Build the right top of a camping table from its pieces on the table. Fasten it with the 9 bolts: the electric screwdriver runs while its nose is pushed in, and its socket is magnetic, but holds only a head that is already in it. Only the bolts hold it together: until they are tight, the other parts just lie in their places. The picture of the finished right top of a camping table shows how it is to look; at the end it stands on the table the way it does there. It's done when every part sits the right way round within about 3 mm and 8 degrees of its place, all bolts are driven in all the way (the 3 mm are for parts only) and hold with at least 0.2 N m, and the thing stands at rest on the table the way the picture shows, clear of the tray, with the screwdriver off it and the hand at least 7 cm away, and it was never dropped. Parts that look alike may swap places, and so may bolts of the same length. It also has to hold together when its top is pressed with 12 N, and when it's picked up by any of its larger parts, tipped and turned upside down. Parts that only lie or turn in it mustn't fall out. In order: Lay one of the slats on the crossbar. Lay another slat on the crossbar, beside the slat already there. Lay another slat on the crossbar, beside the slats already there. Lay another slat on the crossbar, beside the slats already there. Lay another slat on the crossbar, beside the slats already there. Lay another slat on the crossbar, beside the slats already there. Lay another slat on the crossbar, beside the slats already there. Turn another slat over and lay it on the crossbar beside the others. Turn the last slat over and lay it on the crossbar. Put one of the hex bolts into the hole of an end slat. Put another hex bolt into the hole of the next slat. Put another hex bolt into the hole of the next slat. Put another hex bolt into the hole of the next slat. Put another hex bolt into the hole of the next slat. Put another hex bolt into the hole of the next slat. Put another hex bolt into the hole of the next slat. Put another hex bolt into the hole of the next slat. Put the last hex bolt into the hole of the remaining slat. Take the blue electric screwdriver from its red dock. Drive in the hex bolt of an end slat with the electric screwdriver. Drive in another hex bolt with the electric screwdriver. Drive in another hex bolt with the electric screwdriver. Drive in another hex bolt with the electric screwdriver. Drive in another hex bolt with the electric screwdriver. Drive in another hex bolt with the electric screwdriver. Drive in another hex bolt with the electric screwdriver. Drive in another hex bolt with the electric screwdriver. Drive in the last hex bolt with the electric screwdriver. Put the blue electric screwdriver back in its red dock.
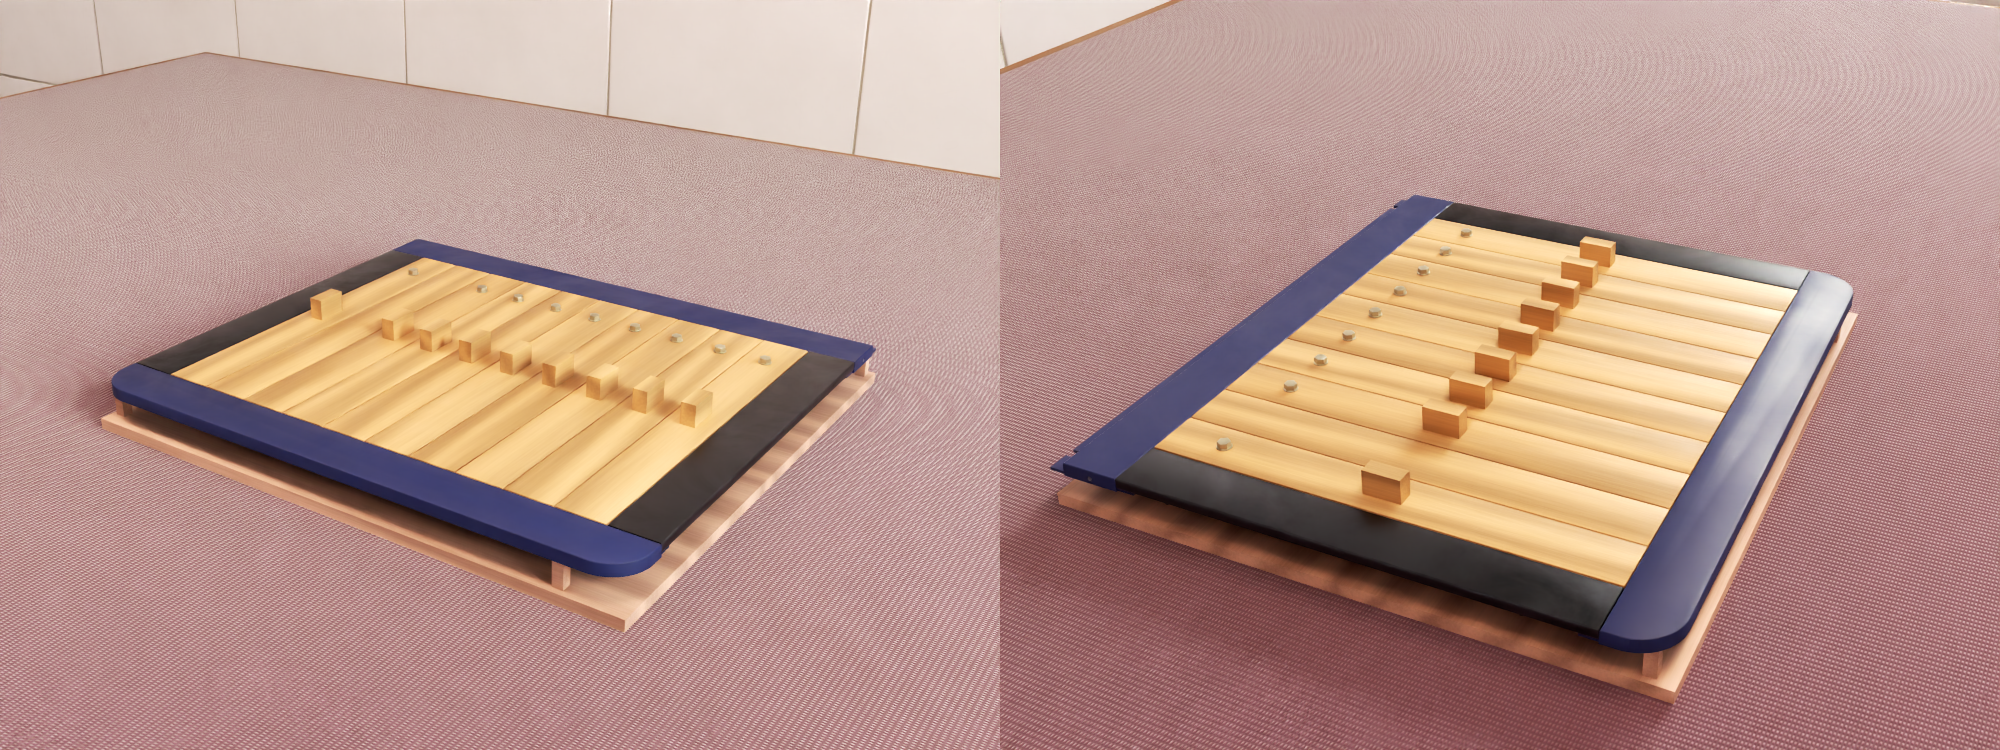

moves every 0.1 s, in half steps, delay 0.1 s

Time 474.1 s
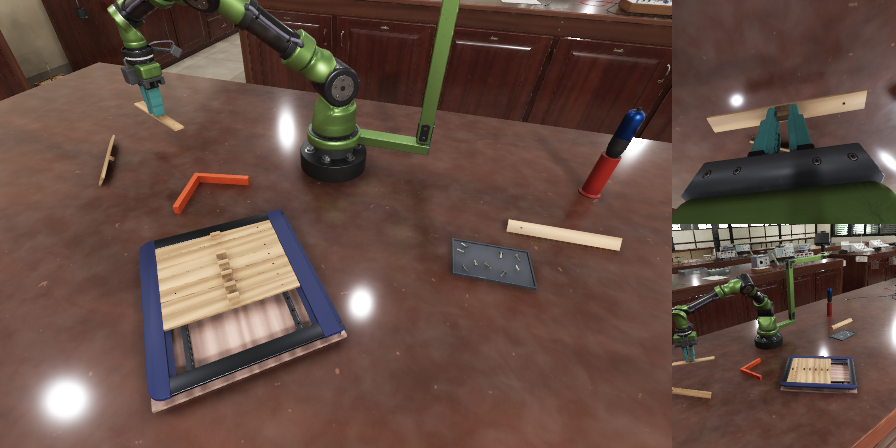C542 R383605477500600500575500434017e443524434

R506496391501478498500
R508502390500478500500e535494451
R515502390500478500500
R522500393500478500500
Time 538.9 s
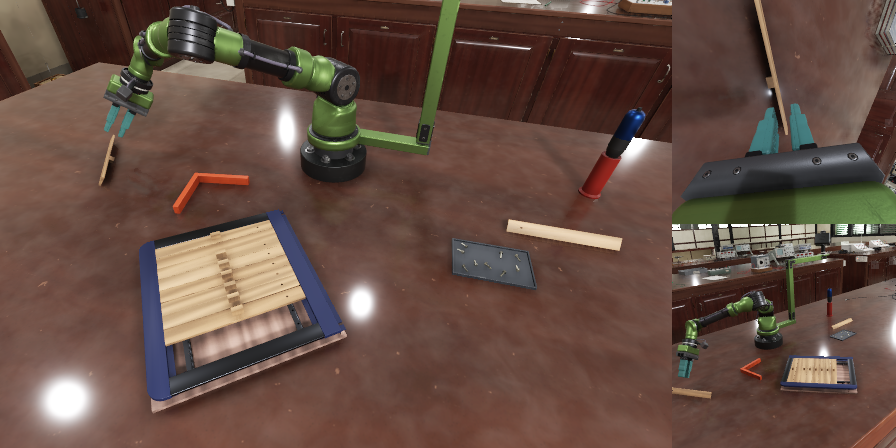C542 R360612463443580481424440475021e440543417

hold
hold
hold
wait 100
R497508497
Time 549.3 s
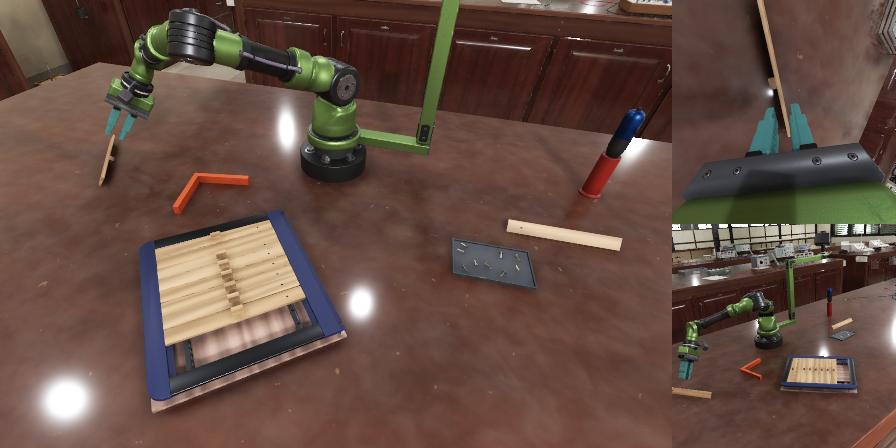C542 R360613463443580481424440475021e439543417

R490520492e494522493
R483530489500500500503
R479536488
R478536490500500500494
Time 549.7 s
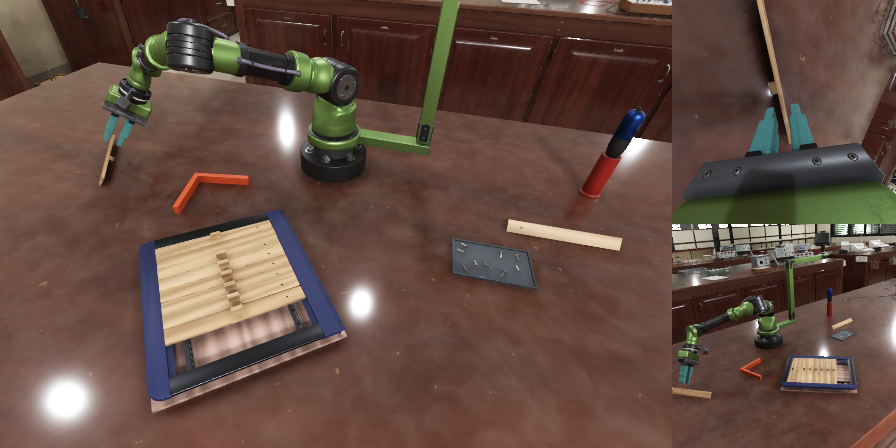C542 R357617461443580481424440475021e438547416

R482530491
R487518495
hold
R498502499
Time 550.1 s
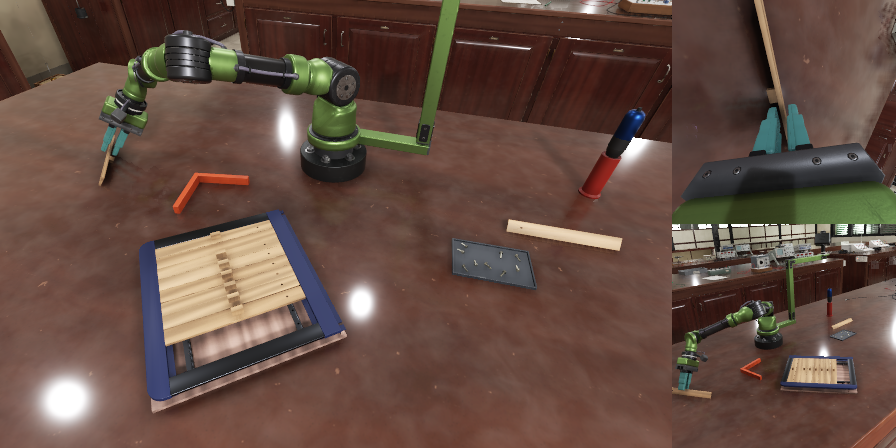C542 R354623460443580481424440475015e436552417

hold
R500500500500500500485
hold
hold
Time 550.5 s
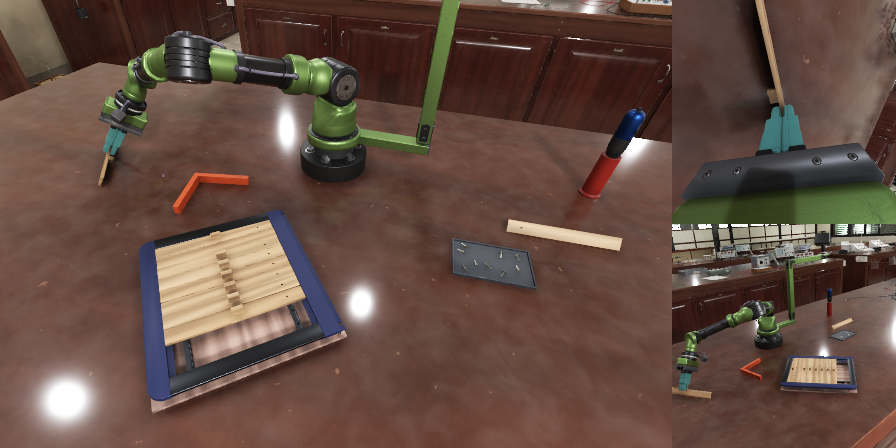C542 R354623460443580481424440475005e436552417

hold
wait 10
R503484499
R507466498501498496500
R527460491508494479500
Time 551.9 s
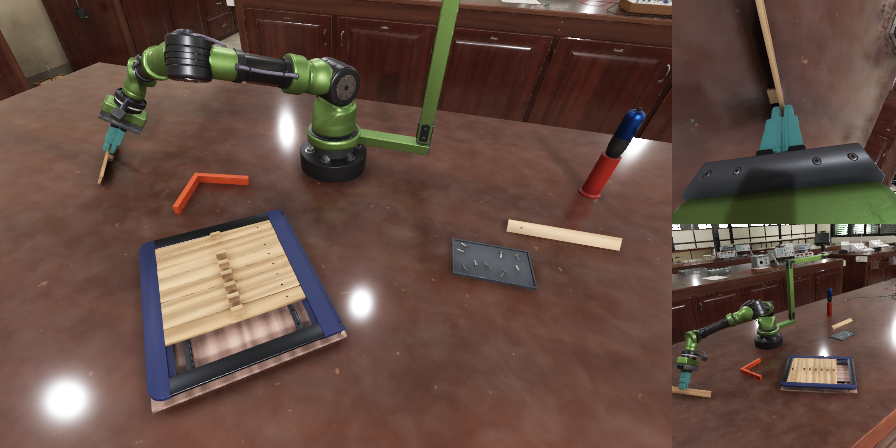C542 R354621460443580481424440475004e436551417

R554470481515488459500e518476485
R575484476522484446500
R587496477526482441500
R590502482527482439500
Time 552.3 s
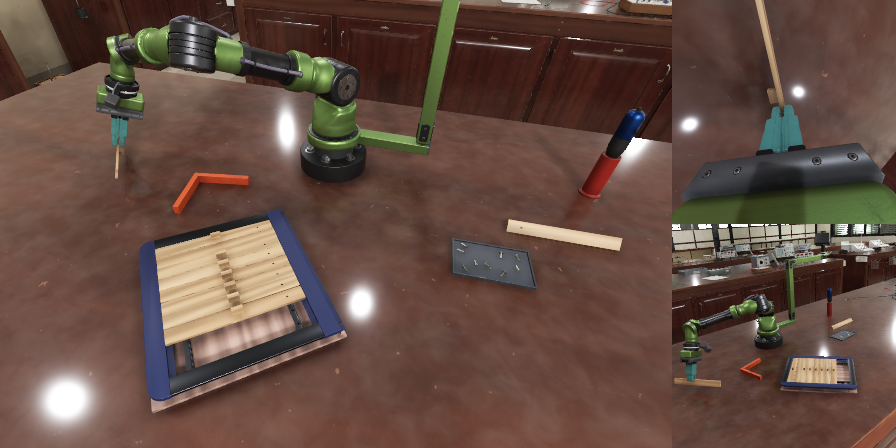C542 R366615456471595488413468462004e440546414

R586502491528484440500e506512485
R581502504532484442500
R577500516535482440500
R576498530536482443500
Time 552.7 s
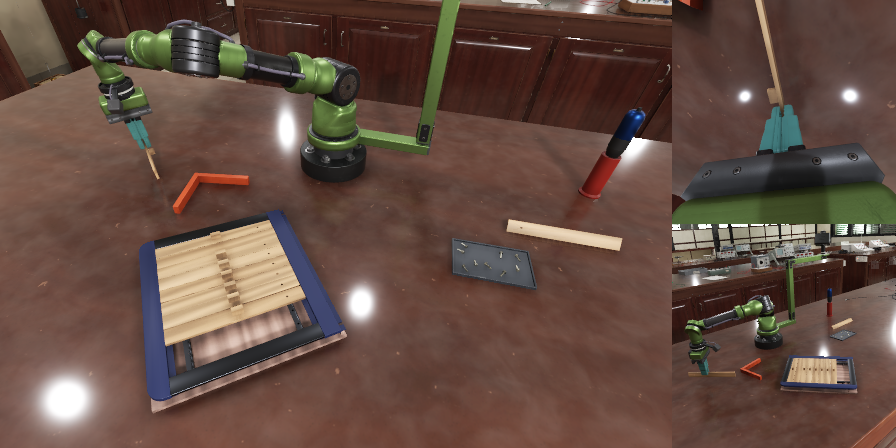C542 R384615455513599508415515450004e442547411

R575494547538482444500
R572496554539482446500
R568500559541482447500
R559516554536484454500e495562483
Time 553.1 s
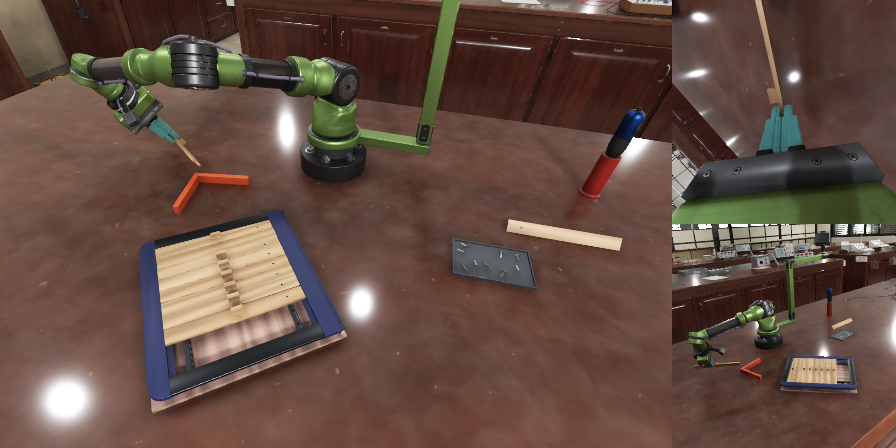C542 R399615465546581537437559450004e441552410

R547534545532488460500
R532542529522492476500
R515540512
R504526501
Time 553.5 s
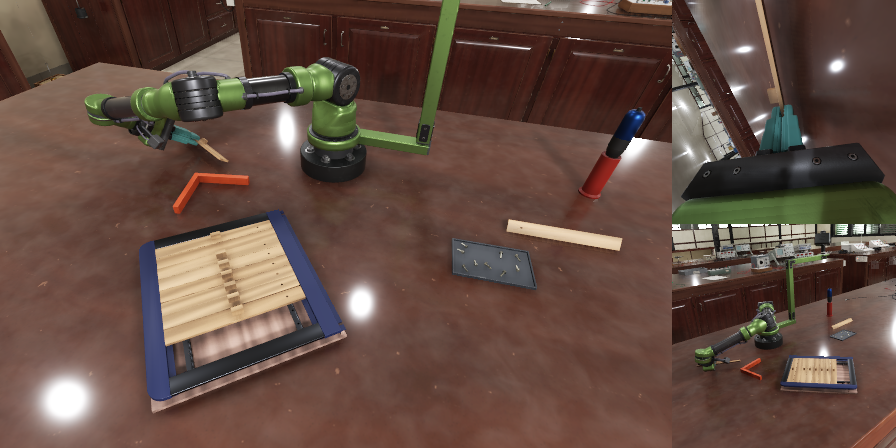C542 R408621473559559555457581460004e440565407

R500510500500500500500
hold
hold
hold
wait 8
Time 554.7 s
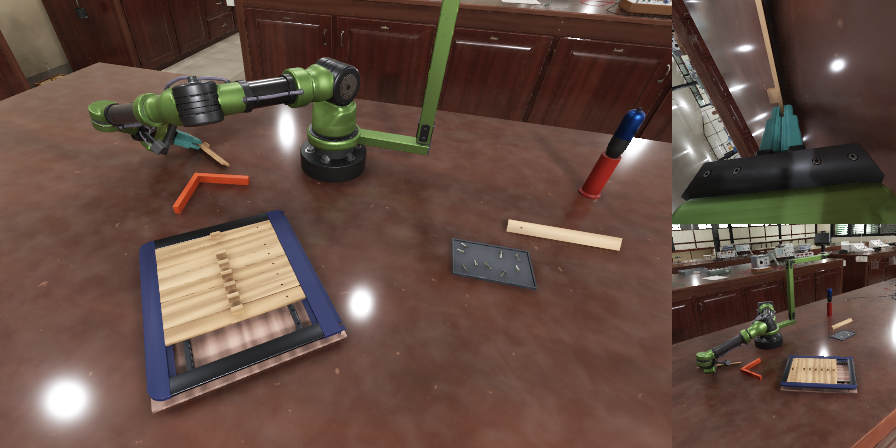C542 R408623473559559555457581460004e440567407

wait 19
R500500500500500500515
R500500500500500500505
hold
hold
hold
R493500495
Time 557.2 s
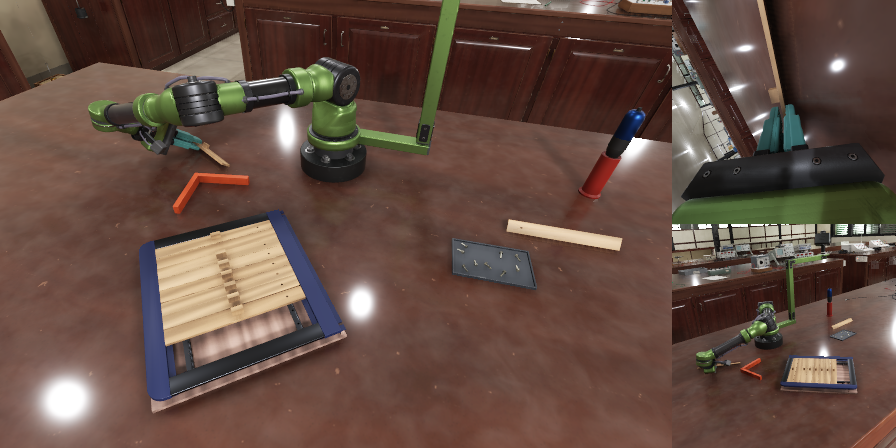C542 R408623473559559555457581460008e440567407

R484498486
R478496479
R478492479
R482484480
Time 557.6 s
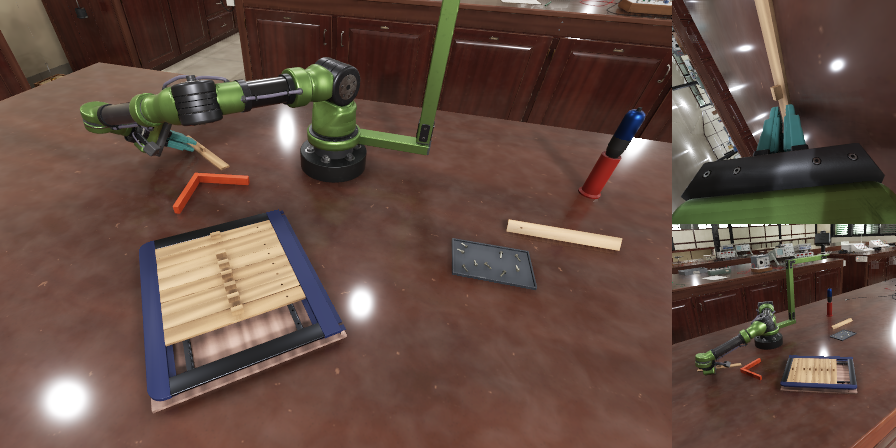C542 R404623470559559555457581460008e439567408

R485474484
R490466492
R496458499497498501505
R503446503494488504500e522460480
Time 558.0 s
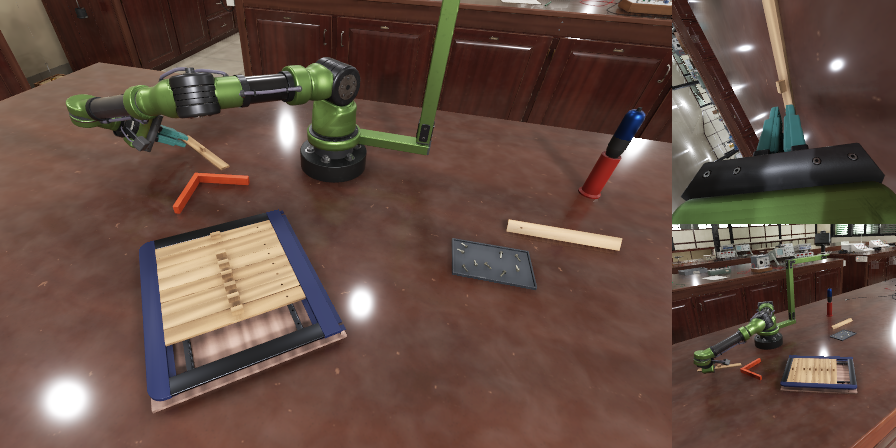C542 R402617467559559555457581460008e438564409

R507430505490474509500
R510418508484464513500
R511410510479458516503
R514408509476452514500e583392482
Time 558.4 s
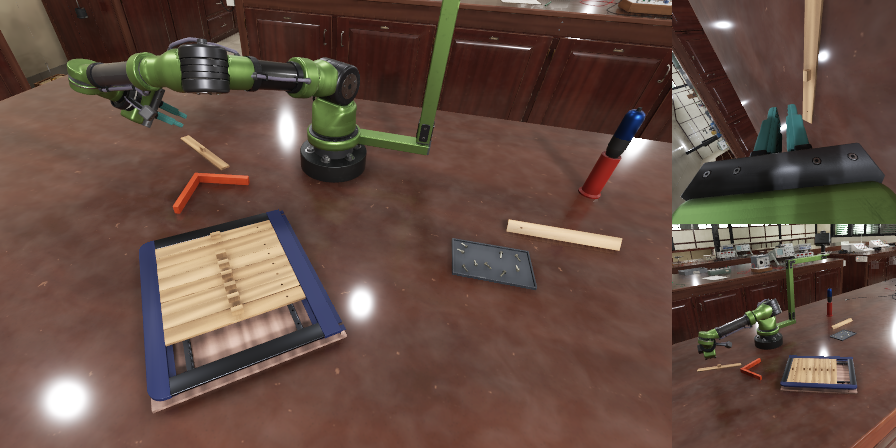C542 R403602468542568559461573444016e447551403

R516406508474450514503
R517410506471448510500
R518418502469448508503
R519438501469446503500
